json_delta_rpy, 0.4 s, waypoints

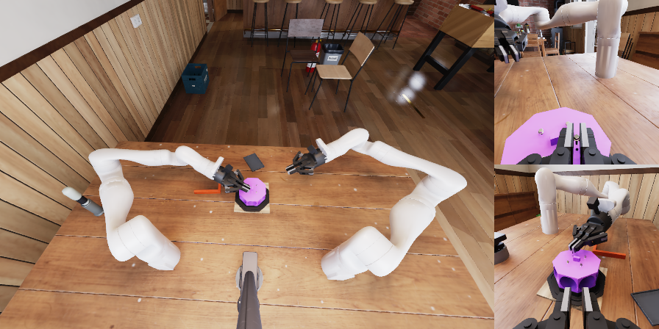R 416 -175 160, -32 89 -33, 94 34 0, 12. L 340 36 109, -33 -90 -27, -94 34 0, 6. Camera -85 4 819, 62 3 -79, 5 -100 0

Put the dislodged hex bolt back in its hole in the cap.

{"right": {"position": {"x": 0.0, "y": -0.1, "z": 0.0}}, "left": {"position": {"x": -0.1, "y": 0.0, "z": -6.6}, "rotation": {"roll": 0.5, "pitch": 0.0, "yaw": 0.0}, "grip": 0.00}}
